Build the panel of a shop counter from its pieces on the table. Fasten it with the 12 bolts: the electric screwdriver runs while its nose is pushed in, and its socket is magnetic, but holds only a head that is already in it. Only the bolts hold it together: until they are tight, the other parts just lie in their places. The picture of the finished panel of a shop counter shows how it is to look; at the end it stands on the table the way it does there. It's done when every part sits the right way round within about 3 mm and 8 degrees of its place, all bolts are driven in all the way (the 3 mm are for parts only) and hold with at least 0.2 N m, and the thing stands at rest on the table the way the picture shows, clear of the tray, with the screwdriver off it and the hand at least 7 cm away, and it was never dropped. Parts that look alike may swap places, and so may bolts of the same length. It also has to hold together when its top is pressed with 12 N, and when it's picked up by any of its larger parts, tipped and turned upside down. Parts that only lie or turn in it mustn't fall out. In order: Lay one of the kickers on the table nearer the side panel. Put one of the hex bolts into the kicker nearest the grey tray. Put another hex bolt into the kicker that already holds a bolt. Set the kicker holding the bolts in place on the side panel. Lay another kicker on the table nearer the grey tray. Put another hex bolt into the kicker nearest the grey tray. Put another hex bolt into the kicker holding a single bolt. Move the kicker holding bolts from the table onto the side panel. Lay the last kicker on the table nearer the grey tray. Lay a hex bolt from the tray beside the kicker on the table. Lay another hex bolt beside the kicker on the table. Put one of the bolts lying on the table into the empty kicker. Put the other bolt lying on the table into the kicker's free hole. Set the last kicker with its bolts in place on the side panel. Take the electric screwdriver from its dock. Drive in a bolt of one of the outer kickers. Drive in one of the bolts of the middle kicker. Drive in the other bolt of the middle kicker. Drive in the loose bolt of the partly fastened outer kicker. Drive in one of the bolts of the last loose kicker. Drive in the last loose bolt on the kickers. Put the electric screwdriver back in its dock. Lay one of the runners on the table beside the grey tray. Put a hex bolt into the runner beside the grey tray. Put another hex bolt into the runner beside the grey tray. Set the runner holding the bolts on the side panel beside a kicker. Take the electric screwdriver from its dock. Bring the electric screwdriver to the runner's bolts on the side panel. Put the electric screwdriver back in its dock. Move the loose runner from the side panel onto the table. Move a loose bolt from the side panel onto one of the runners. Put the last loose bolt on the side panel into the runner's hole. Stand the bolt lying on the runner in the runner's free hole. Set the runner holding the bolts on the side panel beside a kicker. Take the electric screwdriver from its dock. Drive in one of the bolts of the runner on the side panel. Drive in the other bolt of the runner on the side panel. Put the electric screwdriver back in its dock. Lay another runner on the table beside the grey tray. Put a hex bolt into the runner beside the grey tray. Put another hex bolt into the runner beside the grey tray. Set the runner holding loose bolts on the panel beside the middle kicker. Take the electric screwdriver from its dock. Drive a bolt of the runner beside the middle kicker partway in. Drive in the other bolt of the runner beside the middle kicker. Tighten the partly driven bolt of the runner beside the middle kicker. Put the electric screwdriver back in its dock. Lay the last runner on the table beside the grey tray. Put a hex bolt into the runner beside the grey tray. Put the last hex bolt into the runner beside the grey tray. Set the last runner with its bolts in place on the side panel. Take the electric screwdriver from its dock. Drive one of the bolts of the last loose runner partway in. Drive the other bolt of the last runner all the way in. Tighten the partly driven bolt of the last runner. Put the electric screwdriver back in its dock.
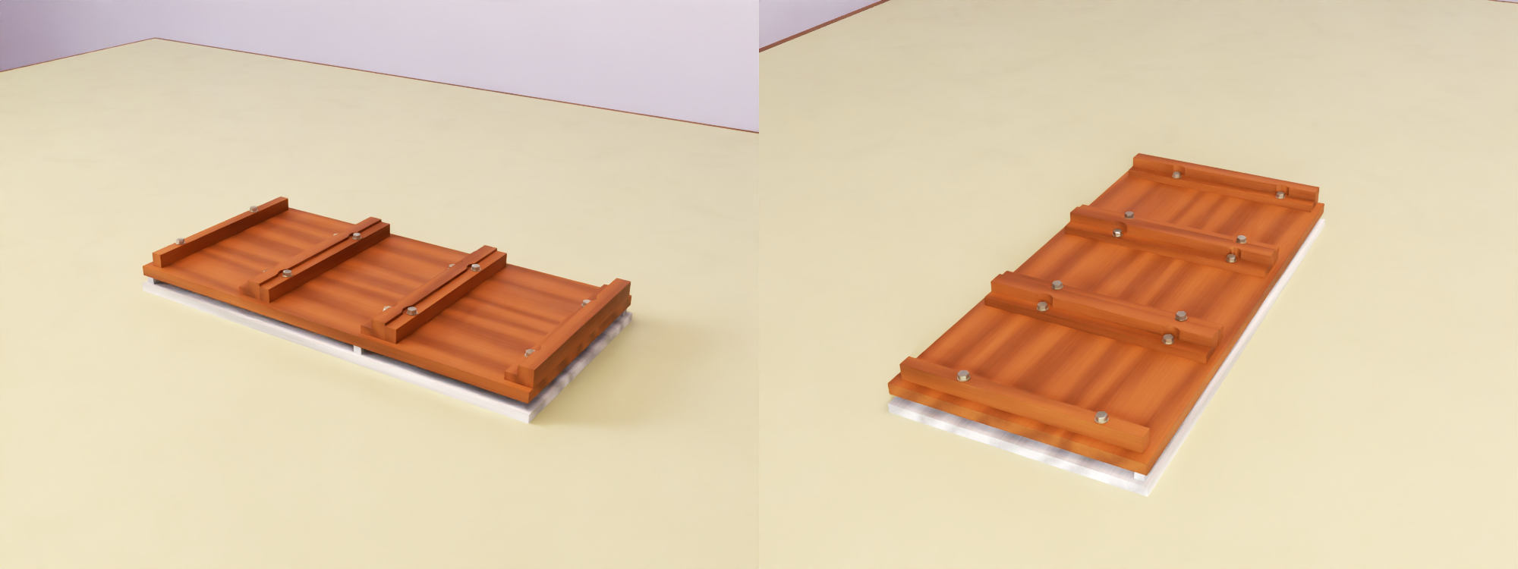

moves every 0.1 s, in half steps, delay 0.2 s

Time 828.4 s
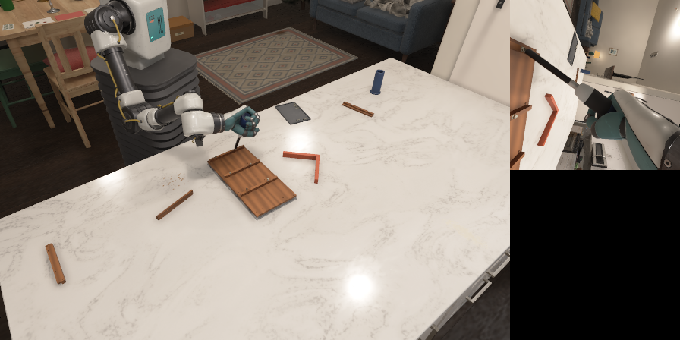C542 R503670484589541480531479593000t535562603i520535571m505535570r491531566l476537554e393675515

Rm500508487
Rr499511488
hold
Rr499510488
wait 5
R499494503r499510488
R500488500
R501480493498502501500
R500472480495504498500r499510487
R500468462489506496500
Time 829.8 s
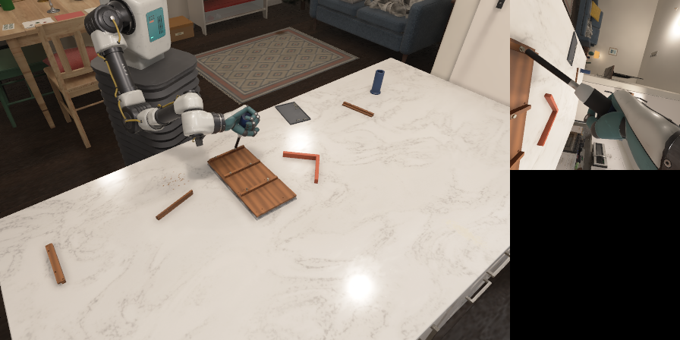C542 R503668483589541479531479593000t535562603i520535571m505534570r491531566l476537554e393674515

R501466440482510495500
R503468421479514492500
R504474410476516491500
R504478403473516490500
R505480401473518488500
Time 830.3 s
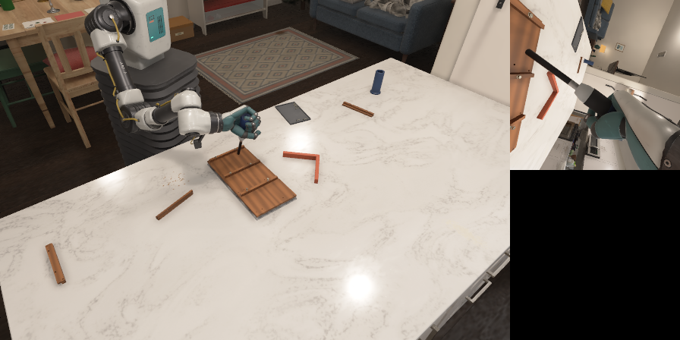C542 R504661467589531466539490592000t535562603i520535571m505534570r491530566l476537554e394669508

R507484402472518487500
R505490412474516488500
R502494428480514490500
R500494452486512493500
R499494474491508495500r500511487
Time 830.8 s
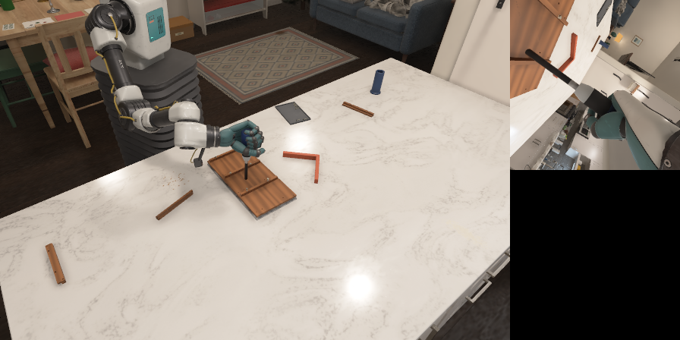C542 R505658443585513450550505586000t535562603i520535571m505534570r491530566l476537554e396662501

hold
R498496501
Rm500509487
R499496503l503501500
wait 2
Rr499510487
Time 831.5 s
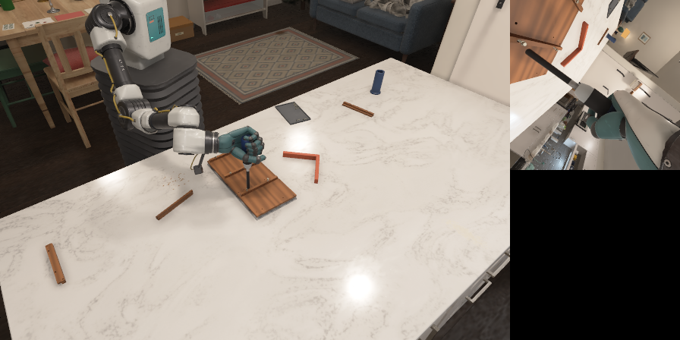C542 R505658439584509446553507584000t535562603i520535571m506534570r491530566l476537554e397661500

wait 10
Rm500509488
Rl502501500
hold
Rr499510487
hold
hold
Rr499511489
hold
Rl503500500
hold
hold
Rm500508487
hold
Rr499511490
Ri502508486
hold
hold
hold
Rl502500499
hold
hold
Ri501508486
Rl503500499
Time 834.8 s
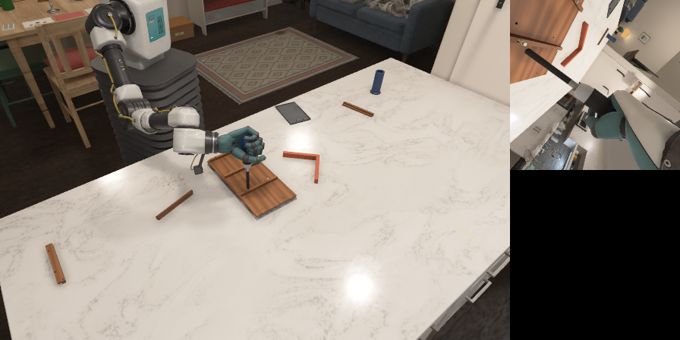C542 R505658439584509446553507584000t536562603i520535571m506535570r491530565l476537555e397661500

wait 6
R498496505m499508486r499512490
R495498509
R494502511
R493502510
R495500509
R496500506
R497498504r499511489
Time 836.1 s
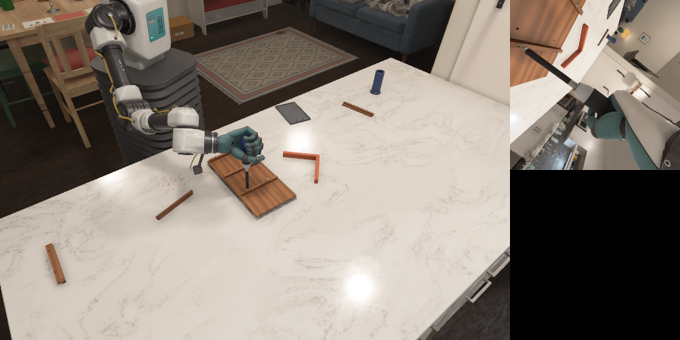C542 R504659440584509446553507584000t536562603i520535571m505534570r491531566l476537554e395663501

R496498502
R496498500m500509487
R496498500
R497498499r499510488
hold
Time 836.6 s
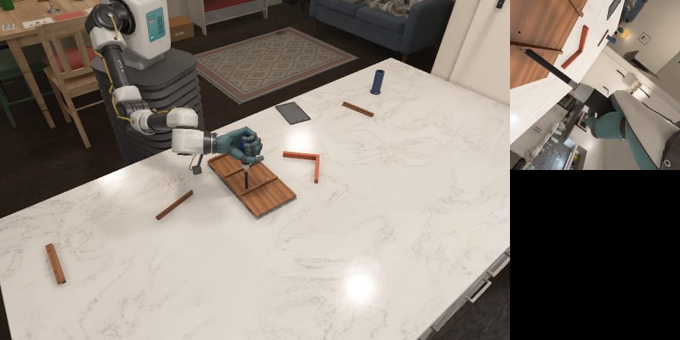C542 R503660440584509446553507584000t536562603i520535571m505534570r491531566l476537554e395663501

hold
hold
hold
hold
hold
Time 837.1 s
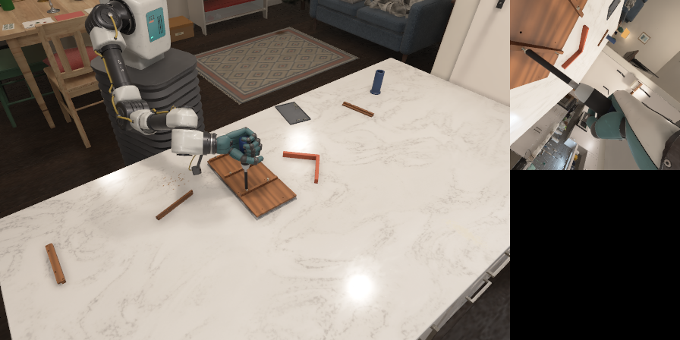C542 R503660440584509446553507584000t536562603i520535571m505534570r491531566l476537554e395663501

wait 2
R499500503r499510488
R499502503
R501502502
R501502502l502500500
R501504502m501509487
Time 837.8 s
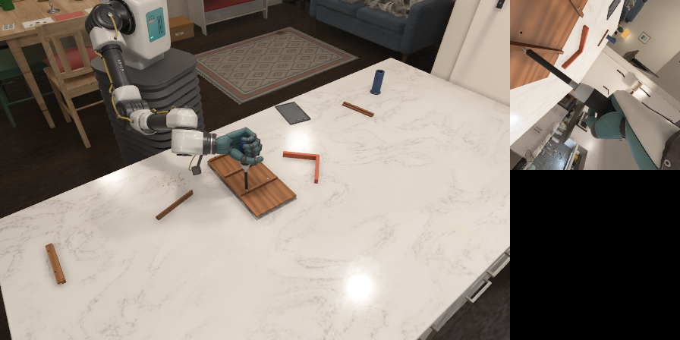C542 R503660440584509446553507584000t536562603i520535571m505534570r491531566l476537554e395662501

R501504502
Rr499510487l503500500
R501504502
hold
Rm500509488
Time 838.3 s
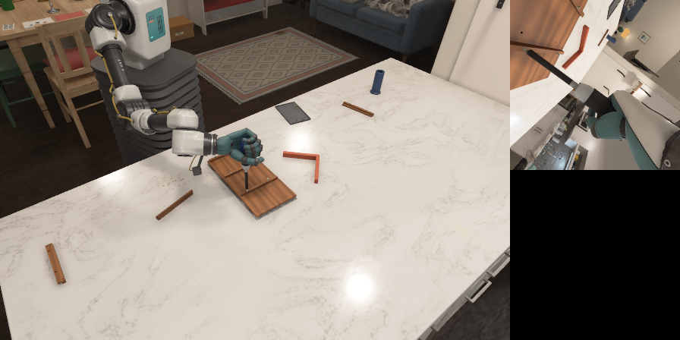C542 R504660440584510446553507584000t536562603i520535571m506534570r491530566l476537554e396662501

R499504503l503501501
Ri501509486
R498504505
hold
hold
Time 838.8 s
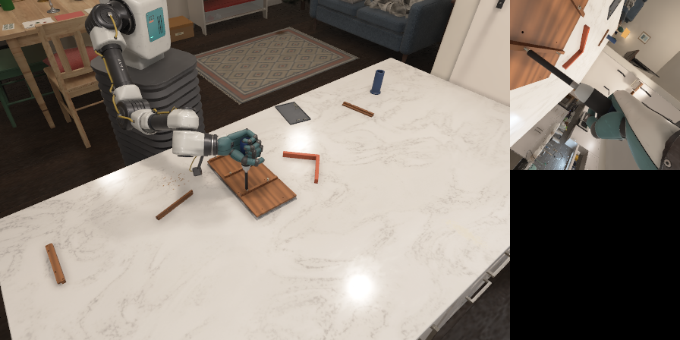C542 R504661439584510446553507584000t535562603i520535571m506535570r491530565l476537555e396662501

Rr499511489
hold
Rm499508487
hold
hold
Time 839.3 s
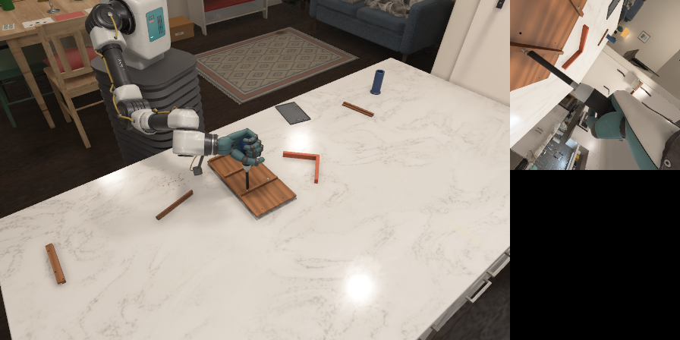C542 R504661439584510446554506584000t535562603i519536571m506535570r491530565l476537554e396662501

hold
hold
Rr500511490
R497504504m500508487
hold
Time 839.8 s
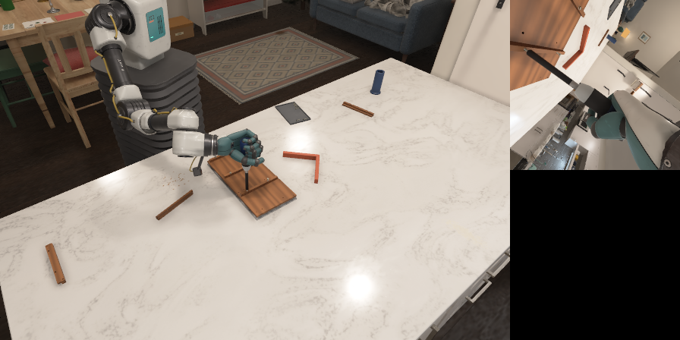C542 R504661439584510446553507584000t535562603i519536571m505535570r491530565l476537555e396662501

Rl503500500
R499504503
R499506503
hold
Rm501508487
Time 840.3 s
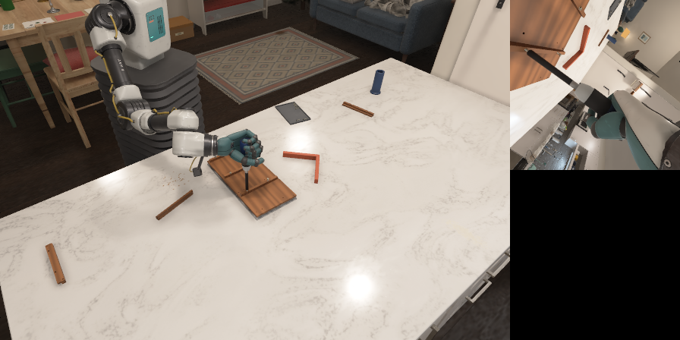C542 R504661439584510446553507584000t535562603i519536571m505535570r491530565l476537555e396662501

hold
Ri502508485
R498504505r499512490
Rm500508486
R498506505l503500499
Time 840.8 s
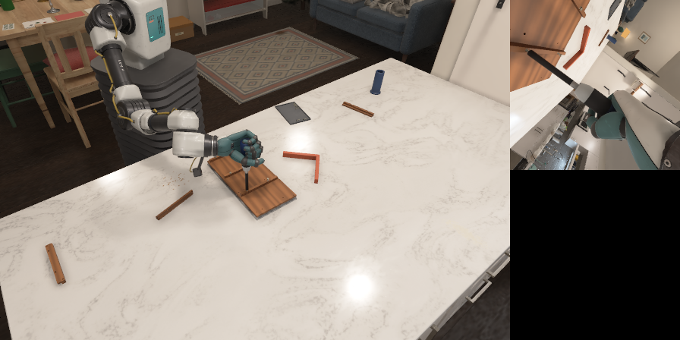C542 R504661439584510446553507584000t535562603i520536571m506535570r491530565l476537555e396662501

hold
hold
hold
hold
Rl503500500
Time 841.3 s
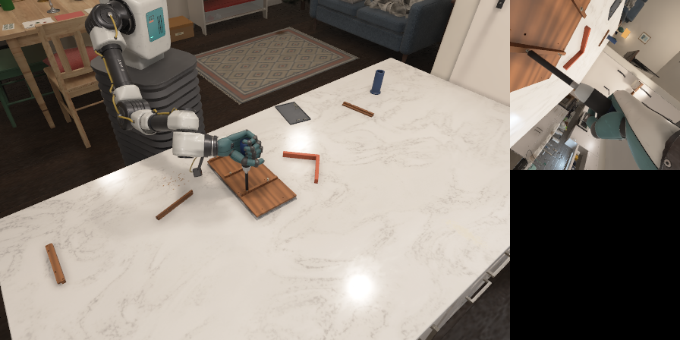C542 R504662439584510446553507584000t536562603i520535571m506534570r491531566l476537554e396662501

R499506503
hold
Rr498511488
hold
Ri501508486m499509487
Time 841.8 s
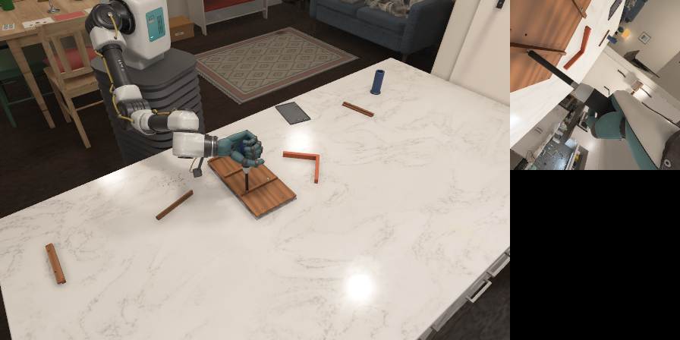C542 R504662439584510446553507584000t536562603i520535571m506534570r491531566l476537554e396662501

hold
hold
hold
hold
Rm500509487r499511488
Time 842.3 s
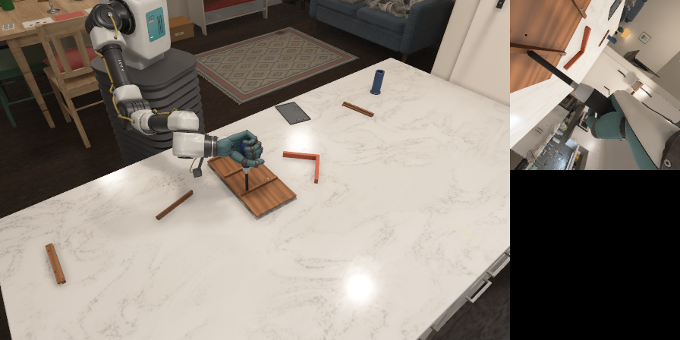C542 R504662439584510446553507584000t535562603i520535571m505534570r491531566l476537554e396662501

R500506504
hold
Rr500511488
hold
hold
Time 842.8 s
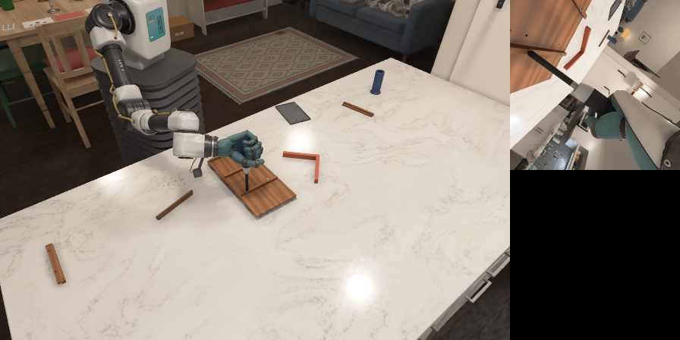C542 R504662439584510446553507584000t535562603i520535571m505534570r491531566l476537554e396662501

Rr499510487l503501501
hold
hold
R497506504
hold
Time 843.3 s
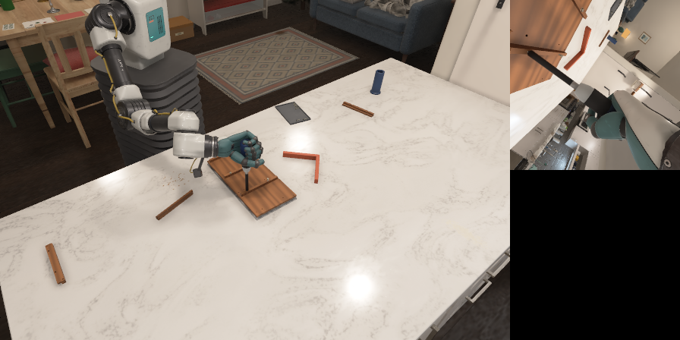C542 R504662439584510446553507584000t535562603i520535571m505534570r491530566l476537554e396662501

Rm501509487
hold
Rr499511489
Rl503500500
hold
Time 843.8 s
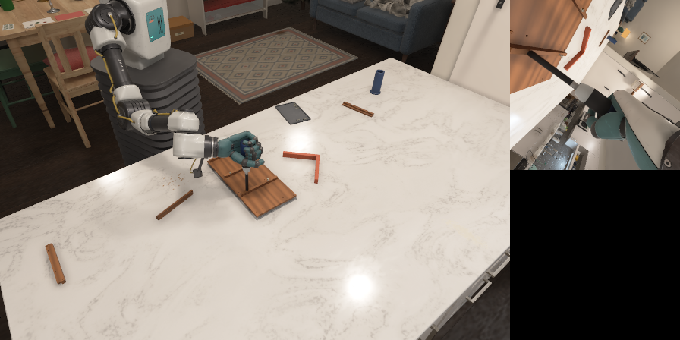C542 R504663439584510446553507584000t535562603i520535571m506535570r491530565l476537555e396662501

hold
Rm500509487
Rr499512490
hold
hold
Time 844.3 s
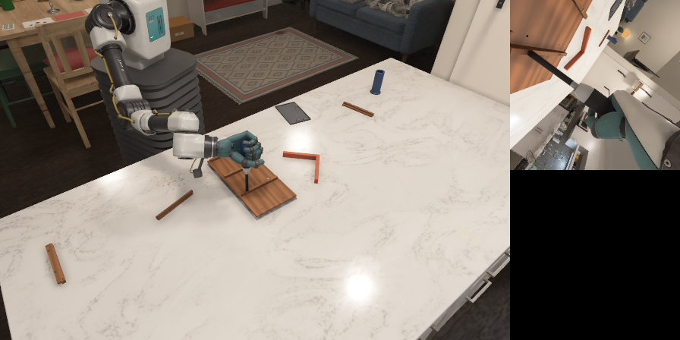C542 R504663439584510446553507584000t535562603i520535571m506535570r491530565l476537554e396662501

hold
hold
hold
hold
hold
